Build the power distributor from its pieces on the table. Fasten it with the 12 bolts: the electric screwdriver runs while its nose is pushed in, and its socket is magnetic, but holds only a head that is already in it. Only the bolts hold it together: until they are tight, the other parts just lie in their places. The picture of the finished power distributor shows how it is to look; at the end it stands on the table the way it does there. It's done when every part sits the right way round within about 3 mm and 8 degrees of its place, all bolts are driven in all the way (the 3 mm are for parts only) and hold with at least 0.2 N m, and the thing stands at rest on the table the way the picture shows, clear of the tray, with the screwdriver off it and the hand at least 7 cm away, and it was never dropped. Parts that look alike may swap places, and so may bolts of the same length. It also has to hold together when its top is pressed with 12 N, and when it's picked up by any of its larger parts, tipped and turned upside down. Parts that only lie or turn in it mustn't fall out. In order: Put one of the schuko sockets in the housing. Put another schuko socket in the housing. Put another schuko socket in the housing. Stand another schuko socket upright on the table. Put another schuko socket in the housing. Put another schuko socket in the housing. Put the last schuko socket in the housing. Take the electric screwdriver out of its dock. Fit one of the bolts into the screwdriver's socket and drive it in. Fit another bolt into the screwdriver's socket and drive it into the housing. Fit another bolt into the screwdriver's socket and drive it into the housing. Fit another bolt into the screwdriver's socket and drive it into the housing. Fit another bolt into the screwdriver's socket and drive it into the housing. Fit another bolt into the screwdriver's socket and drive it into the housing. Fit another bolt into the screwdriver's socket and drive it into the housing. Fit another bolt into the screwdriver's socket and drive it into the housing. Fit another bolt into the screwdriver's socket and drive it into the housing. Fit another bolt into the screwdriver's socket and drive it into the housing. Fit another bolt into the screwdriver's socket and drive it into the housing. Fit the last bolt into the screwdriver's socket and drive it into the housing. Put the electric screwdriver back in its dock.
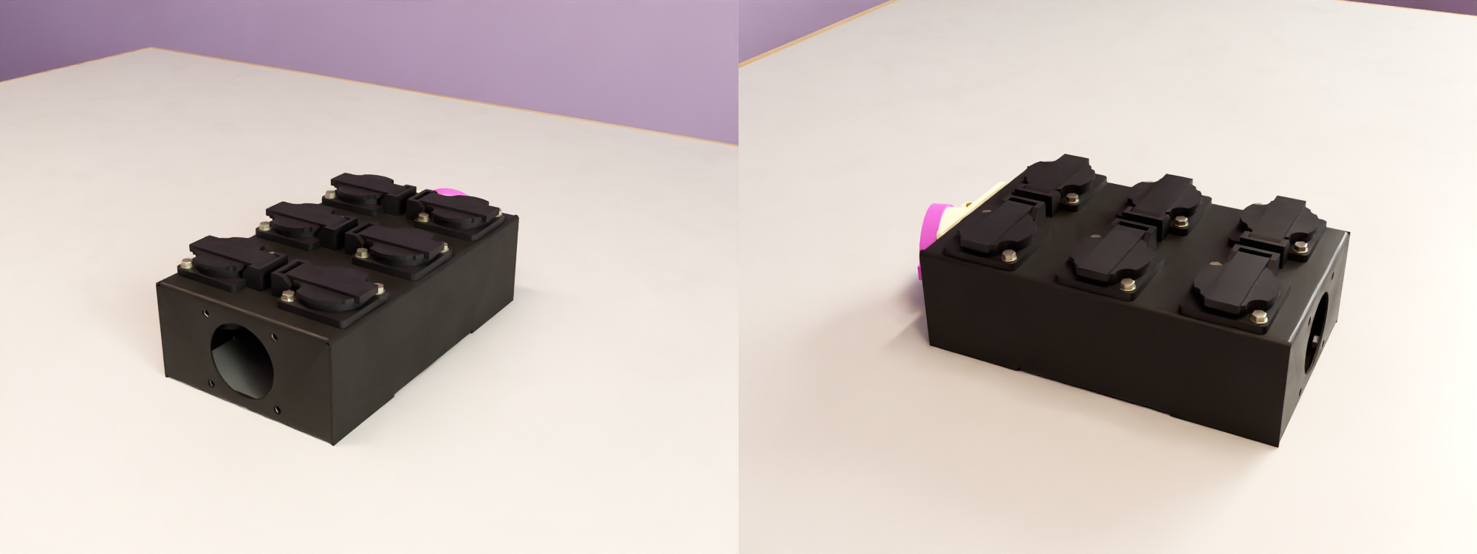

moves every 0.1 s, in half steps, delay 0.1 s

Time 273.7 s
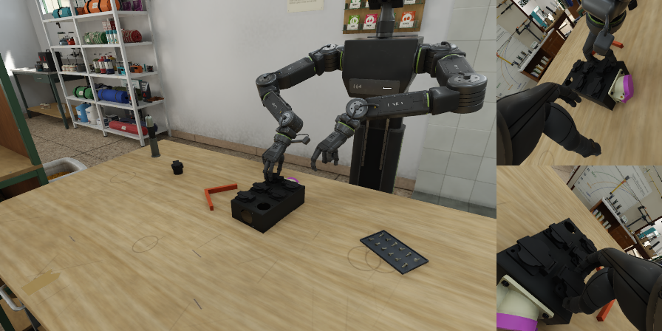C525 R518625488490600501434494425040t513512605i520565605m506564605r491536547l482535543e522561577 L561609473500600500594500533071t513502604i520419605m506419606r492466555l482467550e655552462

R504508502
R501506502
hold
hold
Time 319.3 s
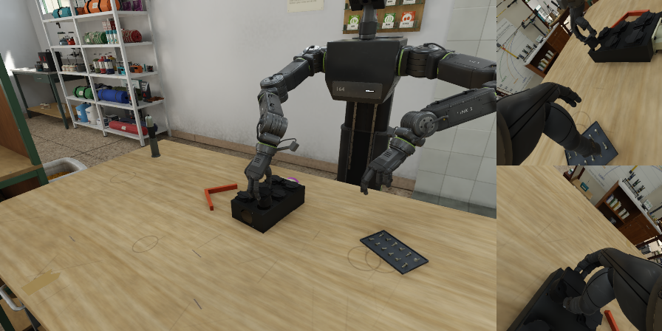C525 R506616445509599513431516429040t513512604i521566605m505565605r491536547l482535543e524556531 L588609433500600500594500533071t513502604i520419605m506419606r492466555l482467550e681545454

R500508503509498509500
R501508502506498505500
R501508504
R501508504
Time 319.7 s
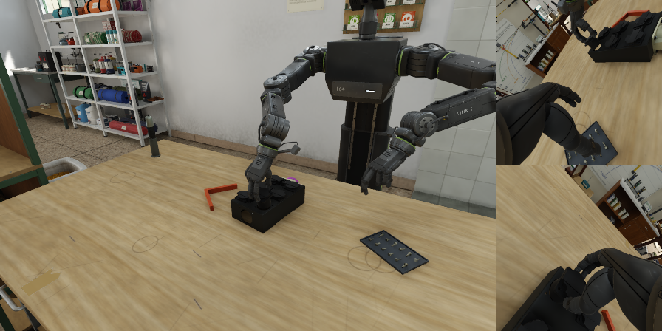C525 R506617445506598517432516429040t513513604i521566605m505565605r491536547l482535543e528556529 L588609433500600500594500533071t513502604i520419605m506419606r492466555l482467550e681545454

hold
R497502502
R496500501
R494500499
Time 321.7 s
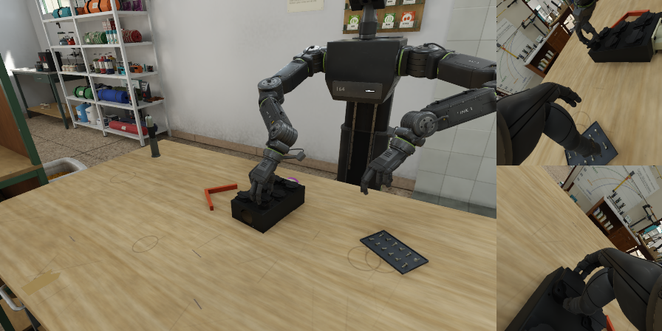C525 R506621446492600503431496428040t512512604i521565606m505564605r491536547l482535543e521559536 L588609433500600500594500533071t513502604i520419605m506419606r492466555l482467550e681545454

R502512506i498490498
R502512503
R502512503
R501512502
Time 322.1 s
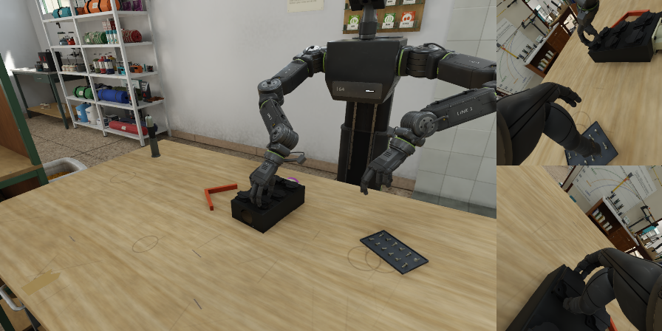C525 R507624446491600502431496428040t512512604i521565605m505564604r491536547l482535543e521560536 L588609433500600500594500533071t513502604i520419605m506419606r492466555l482467550e681545454

R501512502
R501512502
R500510503
Rt503522496
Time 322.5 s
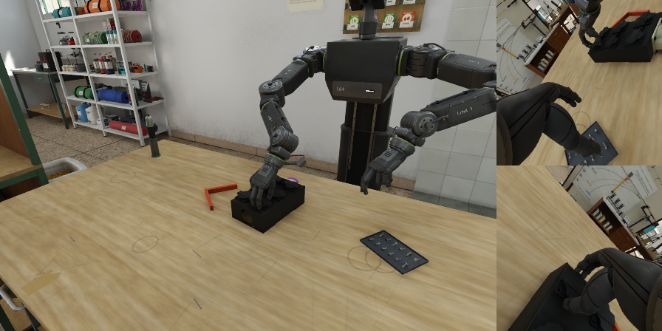C525 R507626446491600503431496428040t512512604i520565605m505564604r491536547l482535543e523561535 L588609433500600500594500533071t513502604i520419605m506419606r492466555l482467550e681545454

R500504503
hold
R501500502m500491498
hold
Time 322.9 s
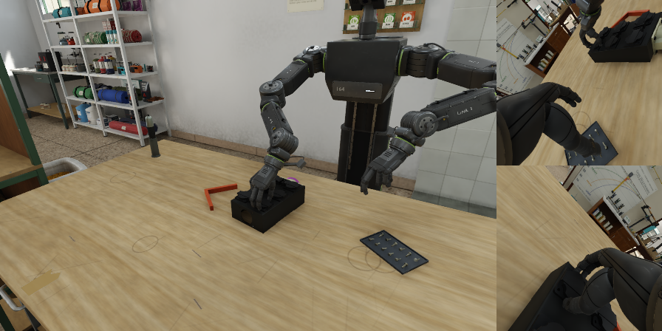C525 R507626446491600502431495428040t513512604i520565605m505564604r491536547l482535543e523562535 L588609433500600500594500533071t513502604i520419605m506419606r492466555l482467550e681545454

hold
hold
hold
Rt502522496
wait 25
Rt502523495
hold
hold
hold
hold
hold
hold
hold
hold
hold
Rm500492499
hold
hold
hold
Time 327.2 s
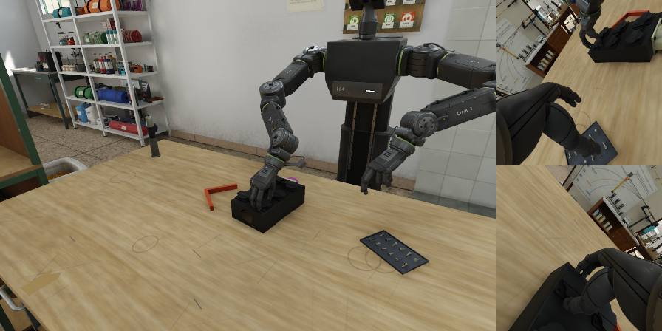C525 R507626446491600502431495428040t512512604i520565605m505564605r491536547l482535543e523562535 L588609433500600500594500533071t513502604i520419605m506419606r492466555l482467550e681545454

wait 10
Rt501514498i499494499m500495499
Rt500502500i500499500m500499500
Rt500499500i500501500m500501500
Rt500499500i500502500m500502500
R501498504t500499500i500502500m500502500
Rt500498500i500503500m500503500
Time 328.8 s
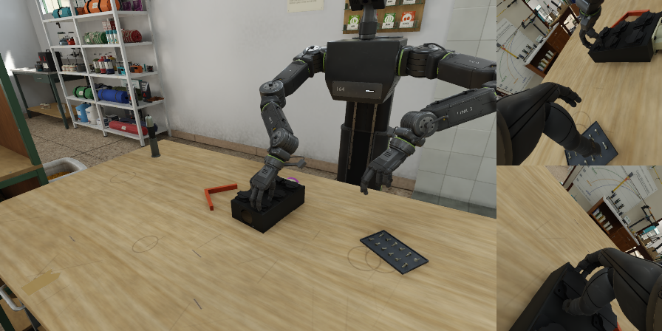C525 R507626446491600502431496428045t512509604i520568605m505567605r491536547l482535543e523562535 L588609433500600500594500533071t513502604i520419605m506419606r492466555l482467550e681545454

Rt501494500i500507500m500507500r500500501l500499502
Rr500499503
Rt500497500r501497504l501498504
Rt500499500m501502500r500499505l500499503
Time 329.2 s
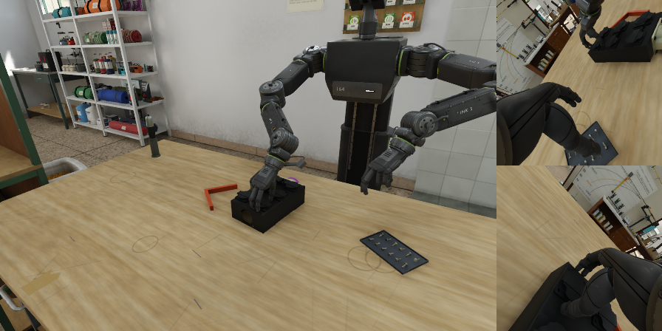C525 R507626446491600502431496428057t513504604i520574605m505573605r491534550l482534545e523562535 L588609433500600500594500533071t513502604i520419605m506419606r492466555l482467550e681545454

Rl500500503
Rr500500503l500500502
Rr500500502
Rr500500502l500500501
R500492503t500501500l500500501
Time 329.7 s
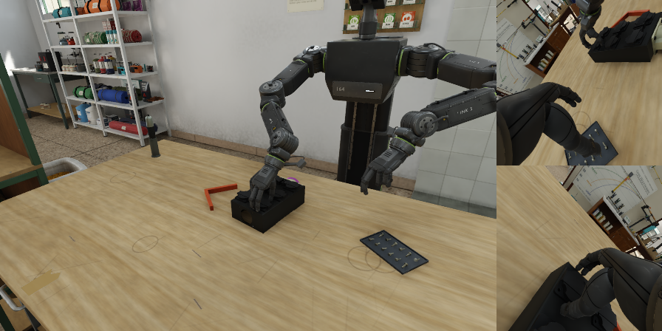C525 R507626446491600502431496428057t512504604i520574605m506574605r491534555l482533549e523562535 L588609433500600500594500533071t513502604i520419605m506419606r492466555l482467550e681545454

R501474504r500500501
R501454504499498498500l501499501
R501434504498492494500
R498426504497484490500
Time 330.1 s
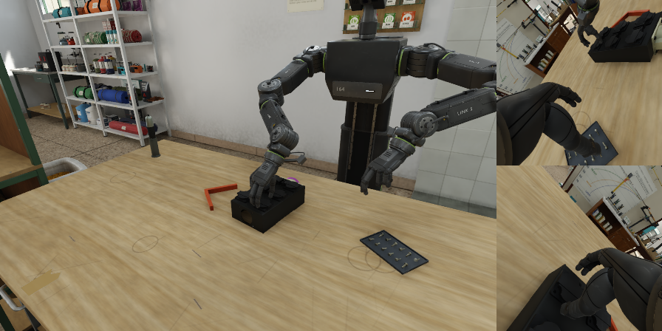C525 R507619446493600502433496426057t513505604i520574605m506574605r491534555l482533550e520559537 L588609433500600500594500533071t513502604i520419605m506419606r492466555l482467550e681545454

R498424504497478485500e466462522
R497434502495478486500
R500456503497484490500
hold
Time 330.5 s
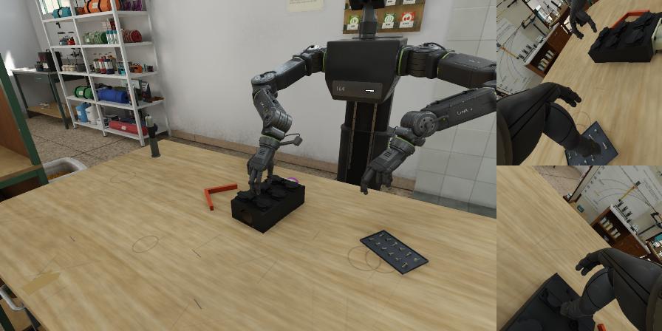C525 R507610446499600499441499419057t513505604i520574605m506574605r491534555l482533550e515554541 L588609433500600500594500533071t513502604i520419605m506419606r492466555l482467550e681544454

hold
hold
hold
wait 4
B500498500
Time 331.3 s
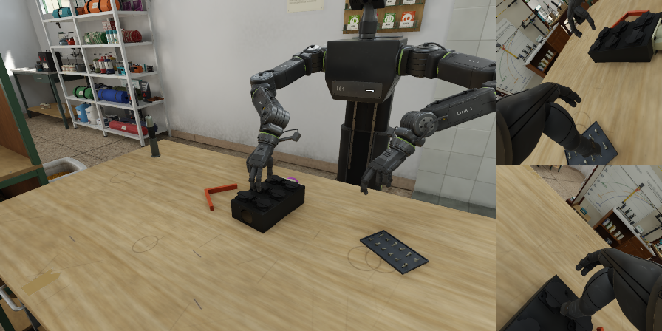C525 R507609446500600499442500419057t513505604i520574605m506574605r491534555l482533550e514553541 L588609433500600500594500533071t513502604i520419605m506419606r492466555l482467550e681544454

B499493500
B499485500
B498477500
B497468500
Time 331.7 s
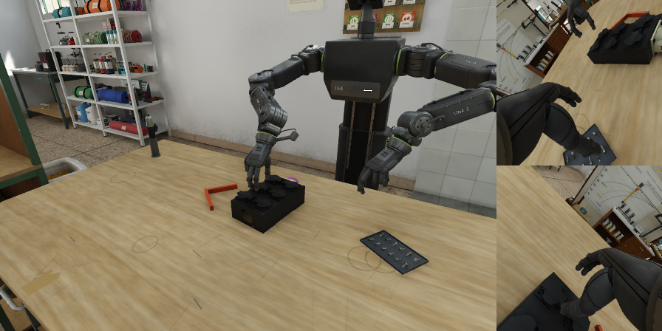C525 R503609450500600500442500419057t513505604i520574605m506574605r491534555l482533550e510553545 L584609436499600501594500533071t513502604i520419605m506419606r492466555l482467550e676544458

B496460499
B496453499
B496447500
B495441500
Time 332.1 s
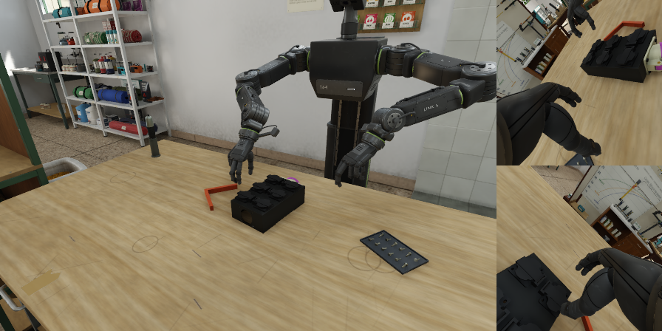C525 R488609463500600499442500419057t513505604i520574605m506574605r491534555l482533550e495553557 L569609449500600500594500533071t513502604i520419605m506419606r492466555l482467550e661544470

B495437499
B494433499
B494430499
B494428500
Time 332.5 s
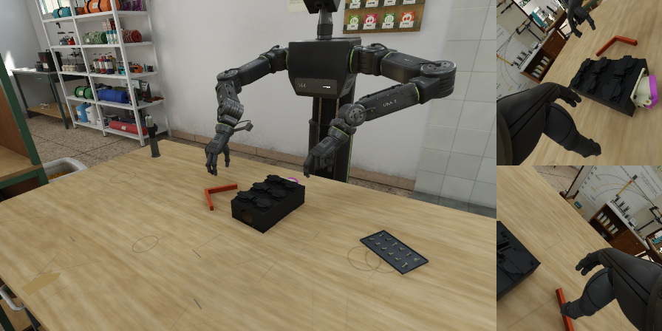C525 R466609481500600500441500419057t513505604i520574605m506574605r491534555l482533550e474553576 L547609467500600500594500533071t513502604i520419605m506419606r492466555l482467550e640544488

B494428500
B493428499
B494429499
B494432499
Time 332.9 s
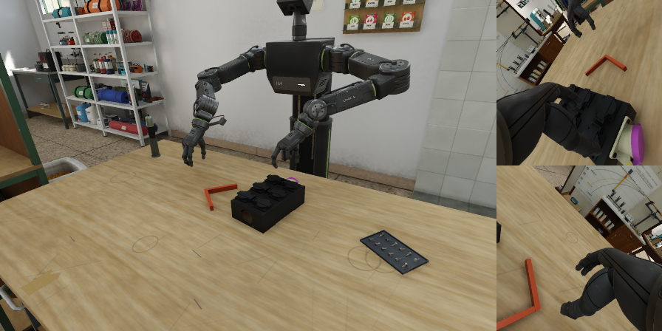C525 R443609502500600499441500419057t513505604i520574605m506574605r491534555l482533550e451553596 L524609488500600500595500533071t513502604i520419605m506419606r492466555l482467550e617544508

B494436500
B495440499
B496445500
B496451500
